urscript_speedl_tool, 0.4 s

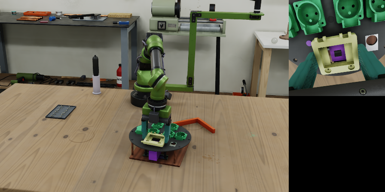R 45 616 1184, -2 100 5, 95 3 -30, 72. Camera 1466, 0 36 93, 100 -1 0

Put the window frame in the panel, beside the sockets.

speedl(in_tool([-0.001, 0.001, 0.012, 0.00, 0.00, 0.00]), a=5)
rq_move(86)
